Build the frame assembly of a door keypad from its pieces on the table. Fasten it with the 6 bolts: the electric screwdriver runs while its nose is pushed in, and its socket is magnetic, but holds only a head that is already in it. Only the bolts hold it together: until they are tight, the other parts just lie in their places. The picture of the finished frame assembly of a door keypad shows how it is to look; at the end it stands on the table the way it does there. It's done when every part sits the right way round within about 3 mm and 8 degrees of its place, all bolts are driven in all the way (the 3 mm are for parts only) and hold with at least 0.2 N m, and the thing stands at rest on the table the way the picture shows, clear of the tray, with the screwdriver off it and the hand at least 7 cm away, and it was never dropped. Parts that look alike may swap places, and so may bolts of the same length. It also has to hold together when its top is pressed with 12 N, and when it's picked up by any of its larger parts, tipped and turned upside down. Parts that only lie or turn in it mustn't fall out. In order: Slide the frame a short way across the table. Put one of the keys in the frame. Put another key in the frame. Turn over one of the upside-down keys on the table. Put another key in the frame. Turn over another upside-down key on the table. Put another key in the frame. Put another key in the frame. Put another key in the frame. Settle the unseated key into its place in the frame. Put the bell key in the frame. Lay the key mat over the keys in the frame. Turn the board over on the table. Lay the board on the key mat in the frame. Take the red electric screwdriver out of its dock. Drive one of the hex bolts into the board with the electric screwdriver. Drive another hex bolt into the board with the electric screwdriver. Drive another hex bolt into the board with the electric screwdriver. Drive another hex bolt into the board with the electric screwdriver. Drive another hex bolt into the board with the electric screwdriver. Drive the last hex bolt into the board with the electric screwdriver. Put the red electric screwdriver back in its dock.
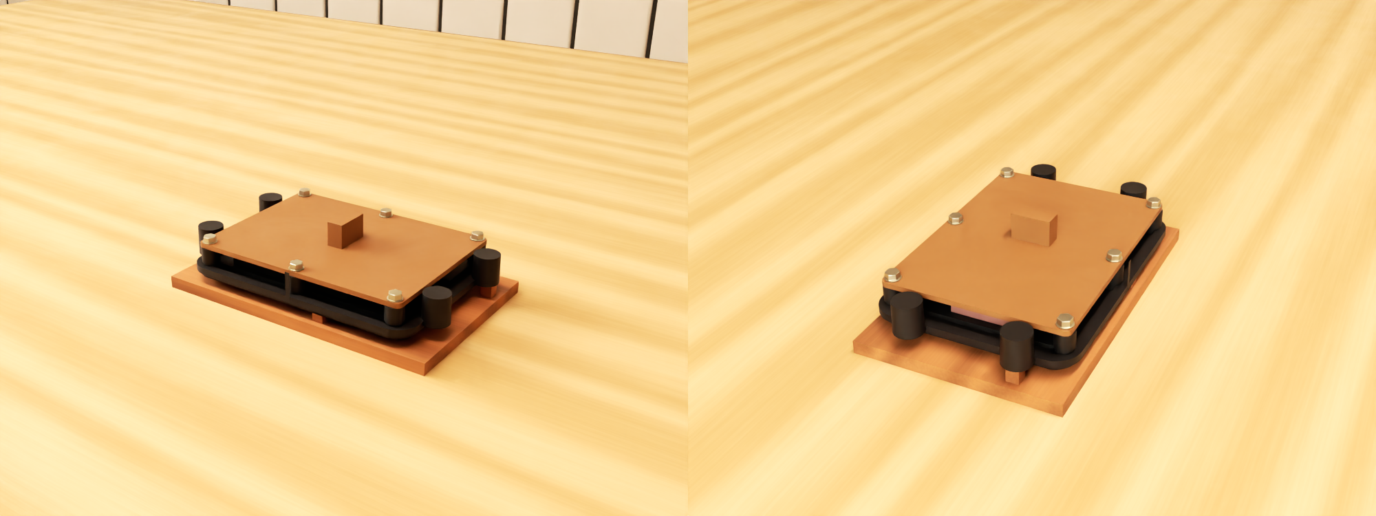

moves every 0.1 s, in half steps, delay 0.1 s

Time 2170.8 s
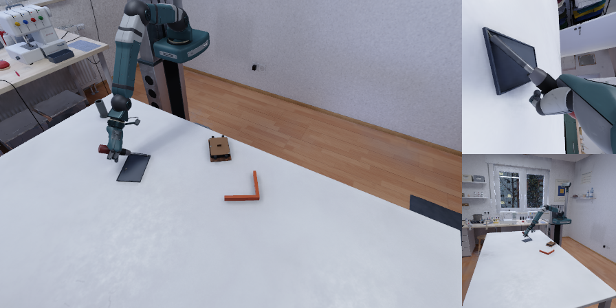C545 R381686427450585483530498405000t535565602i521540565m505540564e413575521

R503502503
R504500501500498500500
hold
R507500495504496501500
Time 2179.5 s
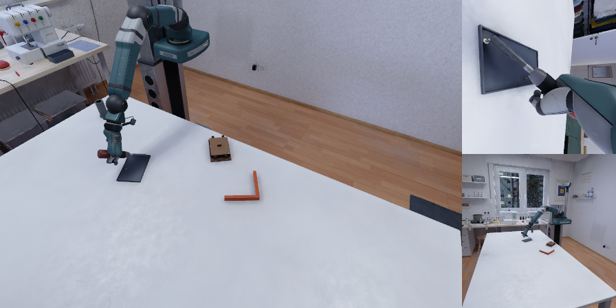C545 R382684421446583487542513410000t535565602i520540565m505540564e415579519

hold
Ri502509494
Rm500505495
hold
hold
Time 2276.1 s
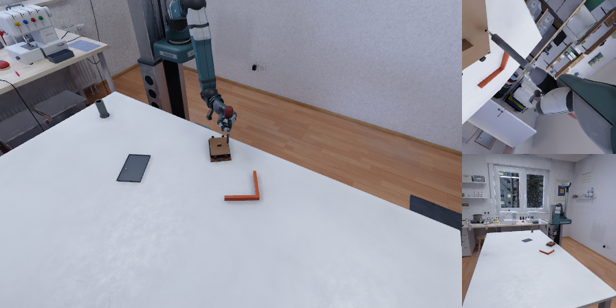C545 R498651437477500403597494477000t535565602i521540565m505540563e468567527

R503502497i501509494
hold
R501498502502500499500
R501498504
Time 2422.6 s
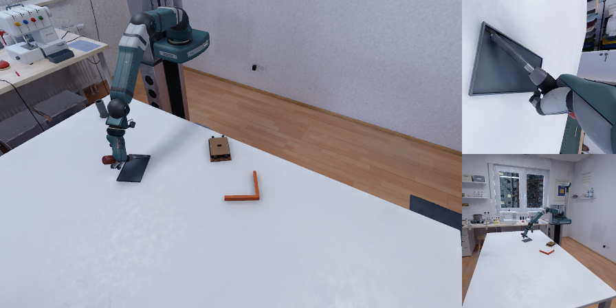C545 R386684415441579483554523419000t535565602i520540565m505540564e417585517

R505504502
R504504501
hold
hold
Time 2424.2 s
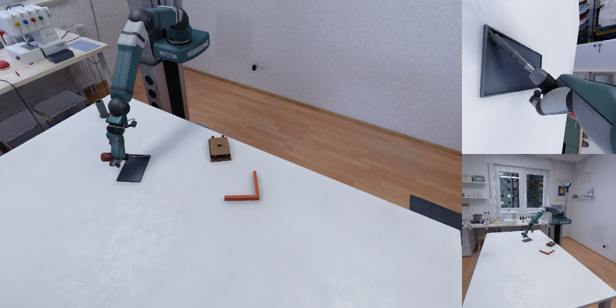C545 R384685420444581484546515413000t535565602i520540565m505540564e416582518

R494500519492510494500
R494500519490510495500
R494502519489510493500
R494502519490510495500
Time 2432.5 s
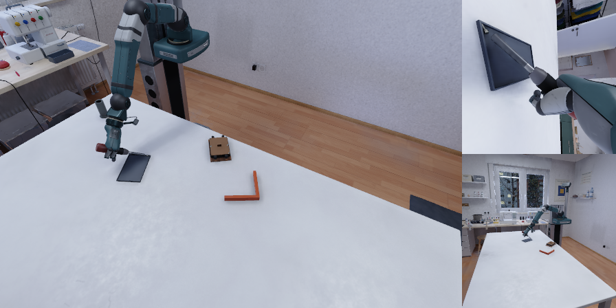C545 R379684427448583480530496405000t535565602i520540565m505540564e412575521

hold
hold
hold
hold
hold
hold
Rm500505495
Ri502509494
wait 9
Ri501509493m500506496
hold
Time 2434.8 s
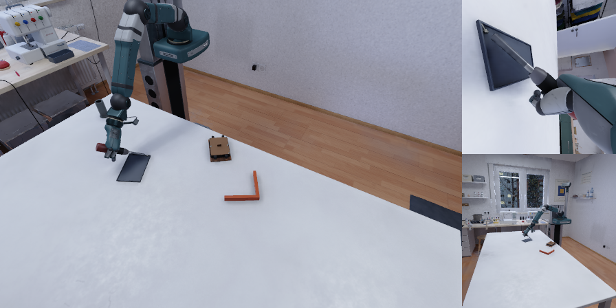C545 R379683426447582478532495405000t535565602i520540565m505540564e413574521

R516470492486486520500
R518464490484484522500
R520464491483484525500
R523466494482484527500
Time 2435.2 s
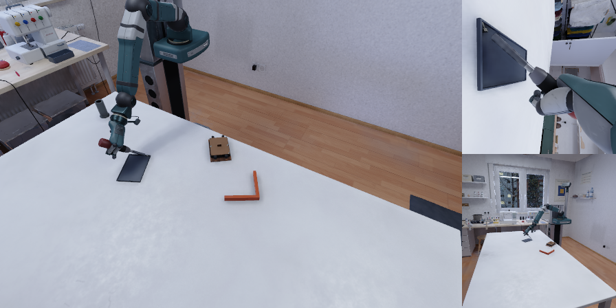C545 R382676424438569463543491410000t535565602i520540565m505540564e415571522

R527468497482484527500
R527468499482486527500
R528470503482486527500i500509493
R530472507482488527500
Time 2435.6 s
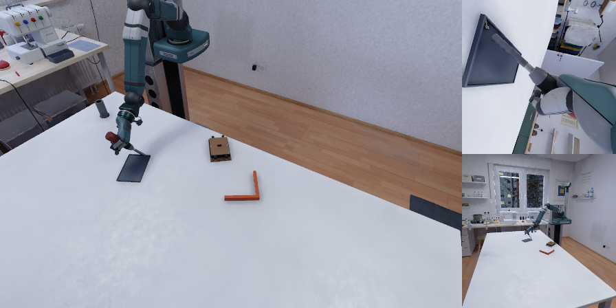C545 R387668422430549447555490417000t535565602i520540565m505540564e418569522

R530472508480488528500
R529472511480490528500
R531474515480492528500m501506495
R529478517482492527500i502509494
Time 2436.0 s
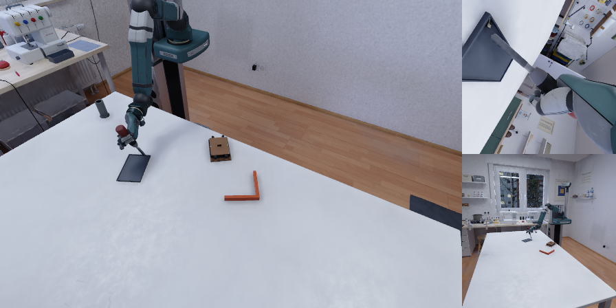C545 R394661424427525436564491424000t535565602i519540564m505540564e421569521

R527482516483494525500
R522486514486496520500
R515496512490498514500
R509506507494498508500
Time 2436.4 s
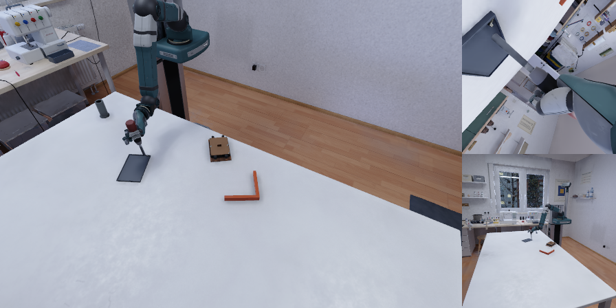C545 R399657427428504431568494427000t535565602i520540564m506540563e423571520

R505514502497500503500
R500516500498500501500
R500516500m500506496
R500510500
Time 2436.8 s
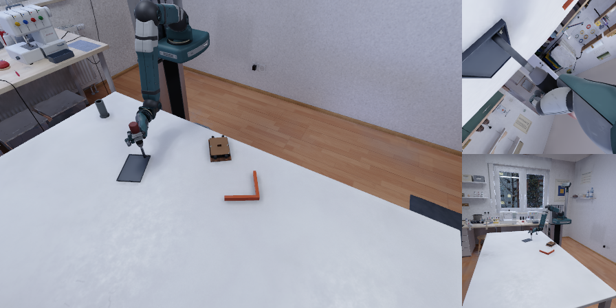C545 R400660428428500431569494428000t535565602i520540564m506540563e424575518

R502512499
R502512499
hold
R501504502
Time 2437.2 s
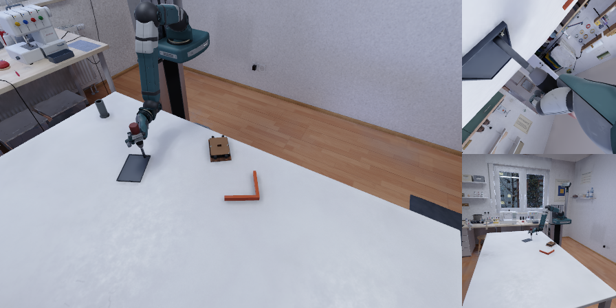C545 R400661428428501431569493428000t535565602i520540564m506540564e424576518

R501494502
R500486500500500500500
R497480497501500497500
R490480495506502494500
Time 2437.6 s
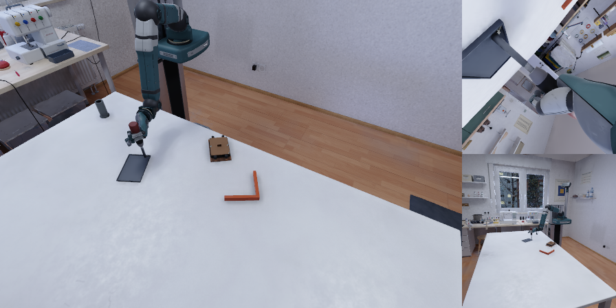C545 R400659427428502431569494428000t535565602i520540564m506540564e424574518

R480496492512504485500
R474508486516506478500
R469516485518506473500
R469516485519508470500
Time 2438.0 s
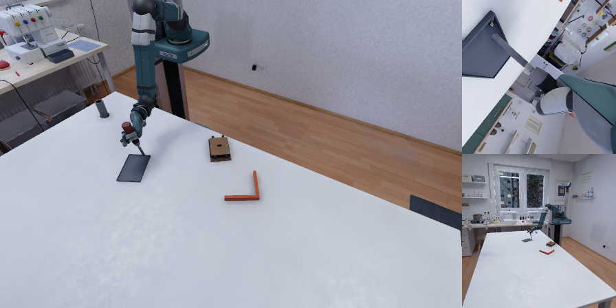C545 R396660425427516434566492425000t535565602i520540565m506540564e422570520

R471518489521510469500
R470522492519510470500m500506495
R471526495519512470500
R473526497519512470500
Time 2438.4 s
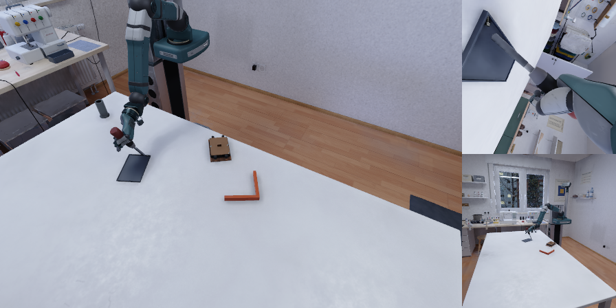C545 R389666423429541443558489419000t535565602i520540565m506540563e419569522

R474526498519514470500
R477530502520514472500
R480530503520514472500
R482528504518516473500m500506496
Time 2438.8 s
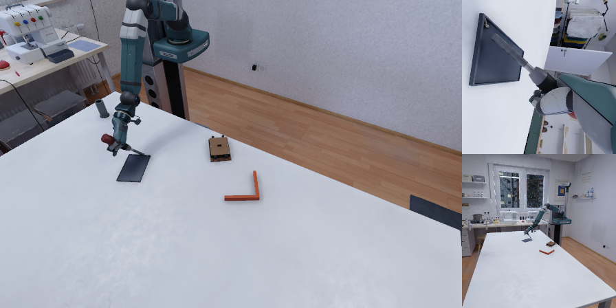C545 R383673424435563458547490412000t535565602i520540564m505540563e416570522

R483528506518516473500
R484526510516516473500
R487522511514516478500
R493518511511512483500
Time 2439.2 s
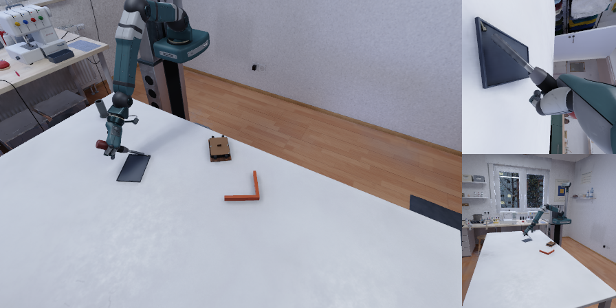C545 R379680426444579474534494406000t535565602i520540565m505540564e413572522

R505518507507506489500
R510516503
R509508501
hold
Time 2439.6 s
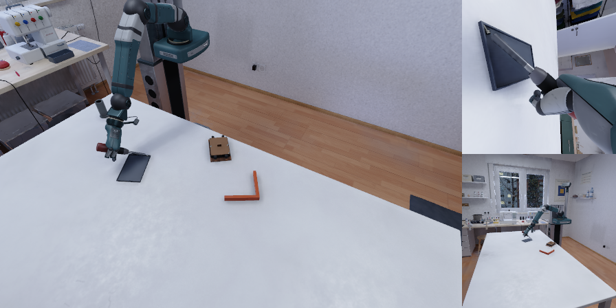C545 R379685427448583480530496405000t535565602i520540565m505540564e412574521

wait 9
Ri502509494
hold
hold
hold
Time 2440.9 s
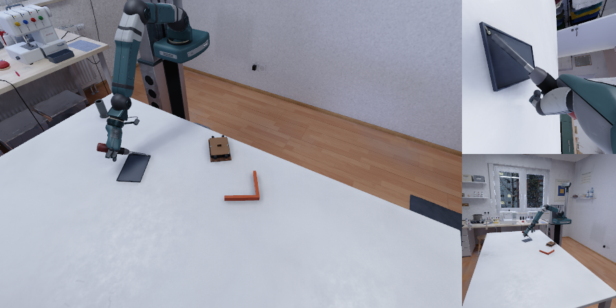C545 R379684427448583480530496405000t535565602i521540565m505540564e413574521

Ri501509494
hold
hold
hold
hold
Ri501509494
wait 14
Ri500509493
hold
hold
hold
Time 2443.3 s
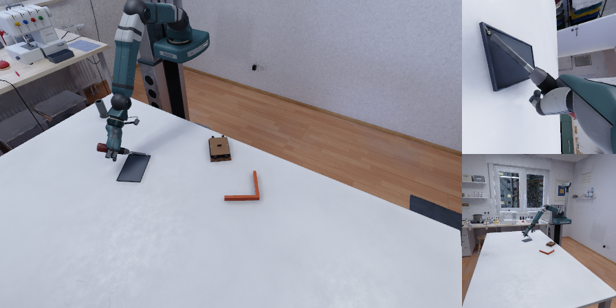C545 R379684427448583480530496405000t535565602i520540564m505540564e413574521

R502500499
R504502499i502509494m501506495
R504502499
R506502500
R506500500
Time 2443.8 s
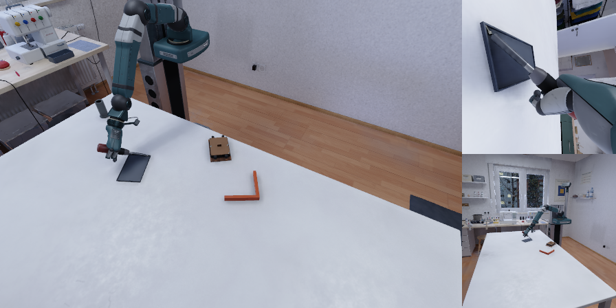C545 R380685427448583480530496405000t535565602i520540565m506540563e413575521

R506500500
hold
R504502501
R504502501500500500500
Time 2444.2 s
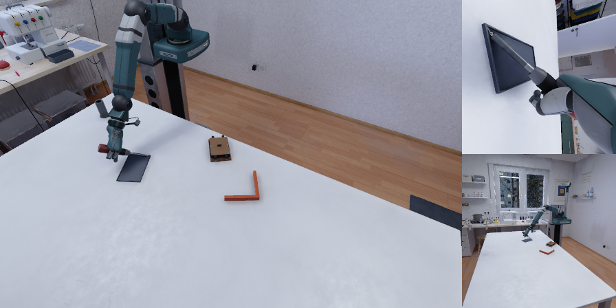C545 R380686427448583479531495405000t535565602i520540565m506540563e413575521

R504500501m500506496
hold
hold
hold
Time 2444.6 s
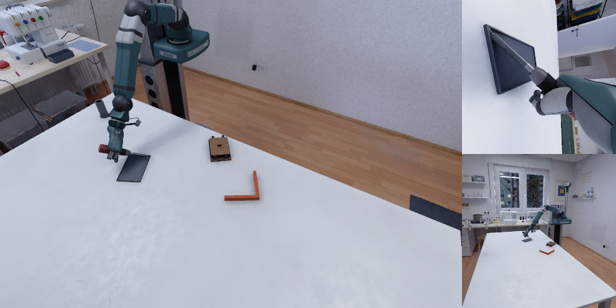C545 R381686427448583479531495405000t535565602i520540565m506540564e413575521

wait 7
Rm500506496
hold
hold
hold
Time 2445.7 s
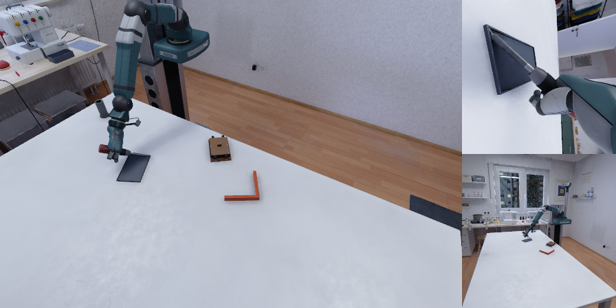C545 R381686427449583479531495405000t535565602i520540565m505540564e413575521

hold
hold
hold
hold
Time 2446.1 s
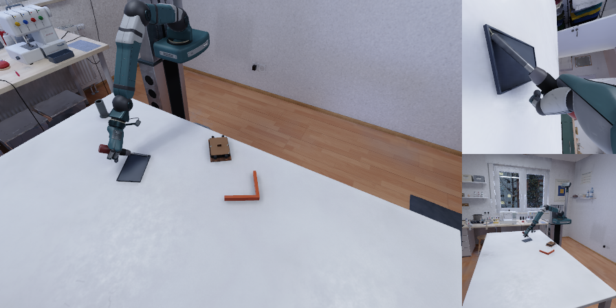C545 R381686427449583479531495405000t535565602i520540565m505540564e413575521

hold
hold
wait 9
Rm499506495
hold
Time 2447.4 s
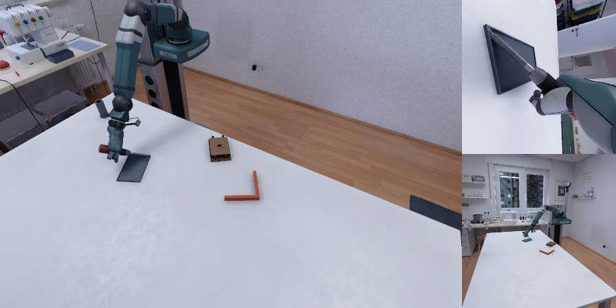C545 R381686427449583479531495405000t535565602i520540565m505540564e413575521

hold
Rm500506495
hold
hold
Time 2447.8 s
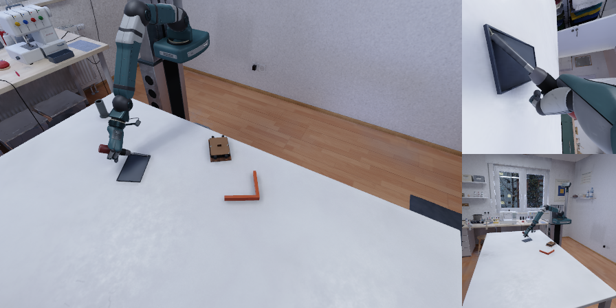C545 R380686427449583479531495405000t535565602i520540565m505540564e413575521

R504498501500498500500m501506495
hold
hold
hold
hold
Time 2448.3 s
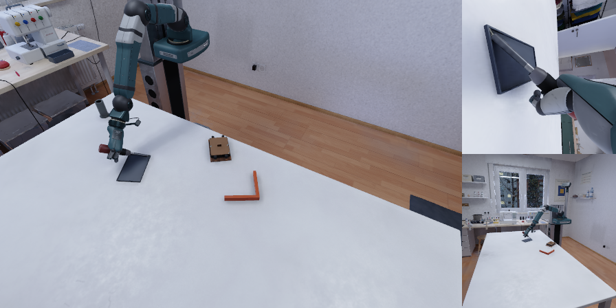C545 R381686427448583479531496405000t535565602i520540565m506540563e413575521

hold
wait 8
Rm500507496
hold
hold
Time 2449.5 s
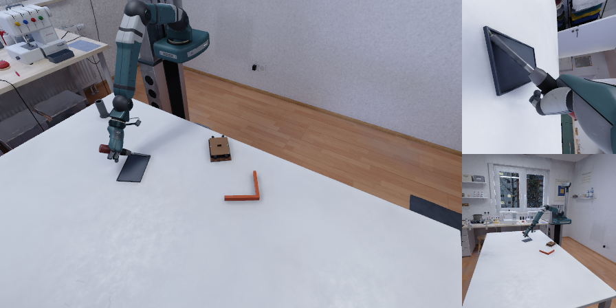C545 R381686427449583479531496405000t535565602i520540565m505540564e413575521

hold
hold
Rm500506495
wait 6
Rm501506495
hold
hold
hold
Ri502509494
hold
hold
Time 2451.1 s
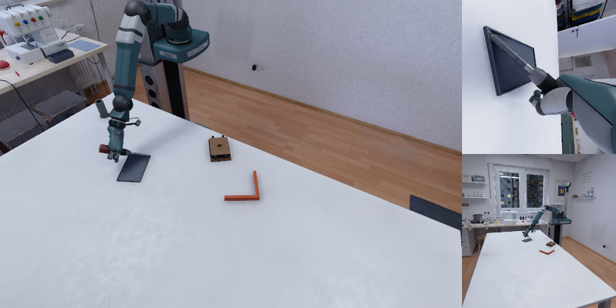C545 R381686427449583479531496405000t535565602i521540565m506540564e413575521

hold
Rm500506495
hold
hold
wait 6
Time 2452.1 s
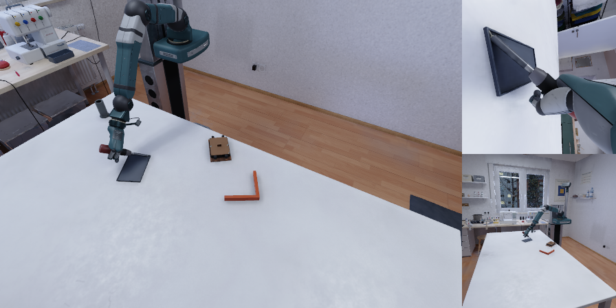C545 R381686427449583479531496405000t535565602i521540565m505540564e413575520

hold
Ri501509493
hold
hold
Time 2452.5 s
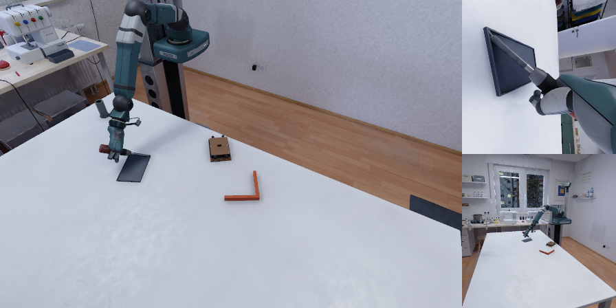C545 R381686427449583479531496405000t535565602i520540564m505540563e413575520

hold
hold
Ri501509494
hold
hold
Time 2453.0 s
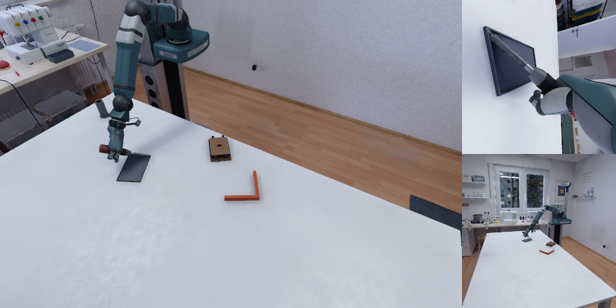C545 R381686427449583479531496405000t535565602i520540564m505540563e413575521

hold
hold
R499500503
hold
hold
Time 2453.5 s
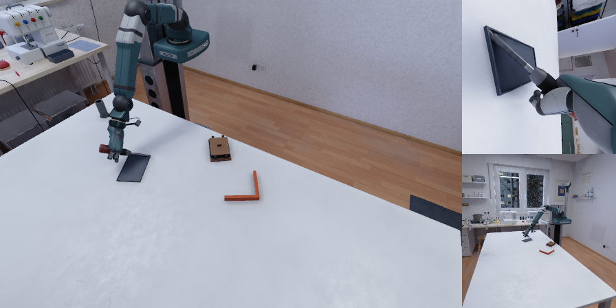C545 R381686427449583479531496405000t535565602i520540564m505540563e413575521

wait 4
R502500499
hold
R503500501m500506496
R502500499503498501500
R504500492508494504500
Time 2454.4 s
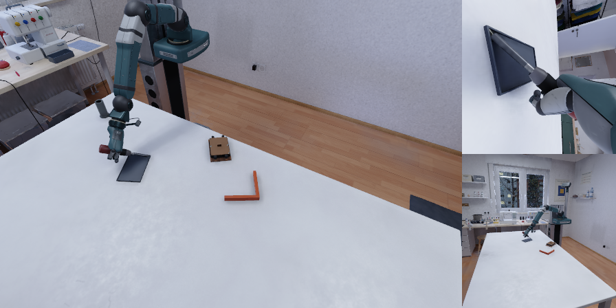C545 R381686427449583479531496405000t535565602i520540564m505540563e413576520

R505500485510490505500
R507498485510490505500
R507498485511488507500
R507498485509488507500
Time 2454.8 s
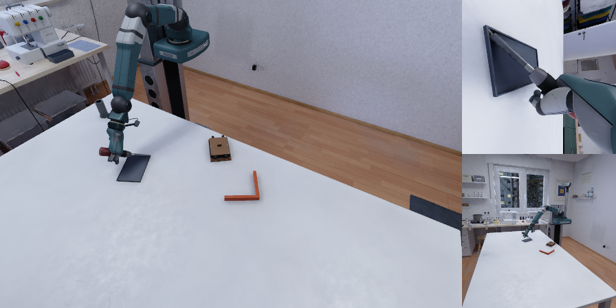C545 R382686425447583482536503407000t535565602i520540565m505540564e414577520

R507498485508488506500
R510498486508488506500m501506495
R510498486508488506500i502509494
R507498485506488506500
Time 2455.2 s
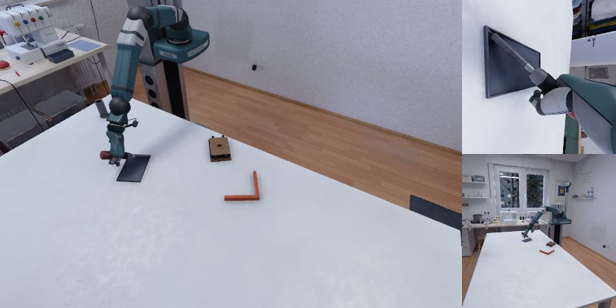C545 R384686421445582484543512411000t535565602i520540565m505540564e415580518

R507498485506488506500
R508496487506488506500
R505496490504490505500
R502498495
